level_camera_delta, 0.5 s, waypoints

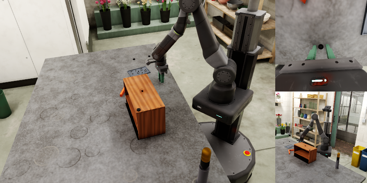R 92 854 1298, -1 100 0, -27 -1 96, 32. Base. Camera 867, -5 59 81, 100 8 0

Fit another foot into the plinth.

R500502500500500500468
